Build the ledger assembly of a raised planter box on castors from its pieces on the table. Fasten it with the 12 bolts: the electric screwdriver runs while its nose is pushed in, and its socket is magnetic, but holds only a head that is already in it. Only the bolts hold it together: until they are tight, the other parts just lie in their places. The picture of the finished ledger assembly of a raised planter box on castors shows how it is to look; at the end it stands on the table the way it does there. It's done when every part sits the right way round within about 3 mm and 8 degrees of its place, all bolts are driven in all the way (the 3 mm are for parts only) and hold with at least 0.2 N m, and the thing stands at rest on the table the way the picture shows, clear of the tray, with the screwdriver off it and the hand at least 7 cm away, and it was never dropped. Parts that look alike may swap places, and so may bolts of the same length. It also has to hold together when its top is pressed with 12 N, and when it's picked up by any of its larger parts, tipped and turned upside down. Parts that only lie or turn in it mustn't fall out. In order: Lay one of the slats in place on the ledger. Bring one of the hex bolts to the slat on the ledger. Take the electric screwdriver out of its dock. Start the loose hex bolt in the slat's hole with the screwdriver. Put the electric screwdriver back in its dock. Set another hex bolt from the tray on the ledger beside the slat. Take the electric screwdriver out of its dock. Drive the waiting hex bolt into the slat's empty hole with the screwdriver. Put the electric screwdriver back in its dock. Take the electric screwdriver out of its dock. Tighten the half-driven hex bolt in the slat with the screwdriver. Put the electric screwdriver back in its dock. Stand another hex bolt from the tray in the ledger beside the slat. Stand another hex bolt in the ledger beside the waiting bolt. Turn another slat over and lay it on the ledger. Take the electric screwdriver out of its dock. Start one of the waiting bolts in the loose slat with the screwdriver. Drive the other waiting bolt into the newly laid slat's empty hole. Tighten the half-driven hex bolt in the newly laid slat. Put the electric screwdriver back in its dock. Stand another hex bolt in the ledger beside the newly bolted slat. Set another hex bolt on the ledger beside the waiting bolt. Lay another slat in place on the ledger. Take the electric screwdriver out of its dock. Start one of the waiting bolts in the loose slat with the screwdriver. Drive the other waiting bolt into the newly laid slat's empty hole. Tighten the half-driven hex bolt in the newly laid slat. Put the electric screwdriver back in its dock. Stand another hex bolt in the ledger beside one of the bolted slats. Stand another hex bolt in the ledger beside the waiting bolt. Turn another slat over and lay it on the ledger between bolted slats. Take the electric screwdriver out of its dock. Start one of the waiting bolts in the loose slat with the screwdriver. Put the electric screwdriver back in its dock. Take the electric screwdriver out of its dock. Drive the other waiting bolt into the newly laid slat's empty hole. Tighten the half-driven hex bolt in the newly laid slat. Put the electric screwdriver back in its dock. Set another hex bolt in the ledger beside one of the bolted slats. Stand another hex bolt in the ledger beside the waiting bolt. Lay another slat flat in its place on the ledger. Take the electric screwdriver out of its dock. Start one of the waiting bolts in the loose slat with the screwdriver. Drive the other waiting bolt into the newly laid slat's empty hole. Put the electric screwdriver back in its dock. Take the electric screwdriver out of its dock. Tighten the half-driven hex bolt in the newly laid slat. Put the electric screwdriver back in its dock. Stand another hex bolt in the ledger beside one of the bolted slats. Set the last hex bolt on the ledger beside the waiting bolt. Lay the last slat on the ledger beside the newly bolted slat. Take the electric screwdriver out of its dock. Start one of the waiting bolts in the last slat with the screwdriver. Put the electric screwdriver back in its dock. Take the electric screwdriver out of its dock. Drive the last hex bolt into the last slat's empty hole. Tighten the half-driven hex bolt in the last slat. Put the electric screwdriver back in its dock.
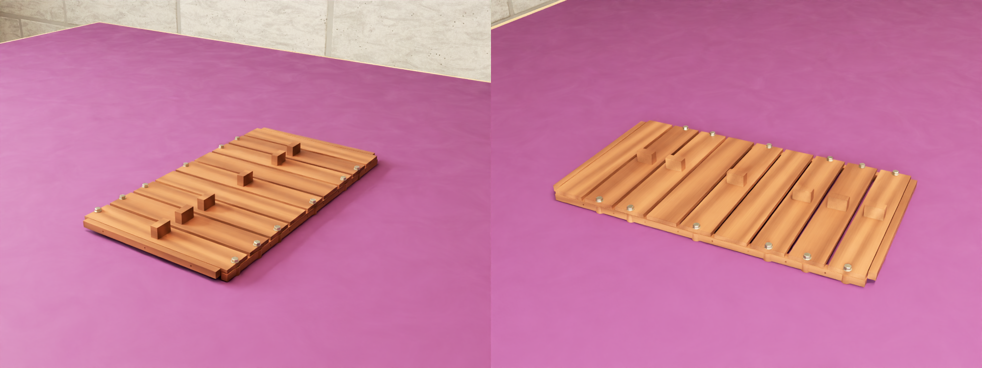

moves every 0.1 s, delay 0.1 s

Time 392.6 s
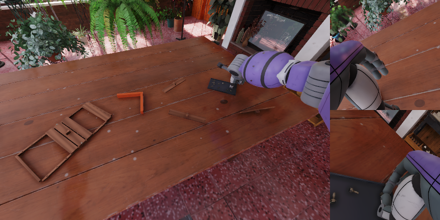C550 R599614397506600506574491567000t518539605i519554607m507545562r490543556e595540310 L356554329502600500564499423058t515490624i521417625m504417625r487416622e396539249 E477550

R500502500t500502499i500498499
R500503500t500501500i500499500
R501504500t500499500i500501500
R500503500t500498500i500502500
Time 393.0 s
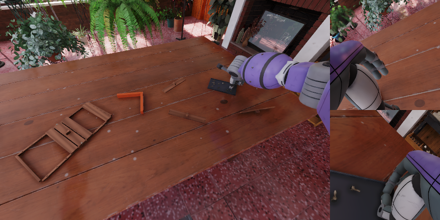C550 R599616397506600506574491567000t517539605i519554607m507545562r490543556e594541310 L356554329502600500564499423058t515490624i521417625m504417625r487416622e396539249 E477550

hold
hold
Rt500500501i500501501
Rt500500501
Rt500503502i500498502m499498512r500497510
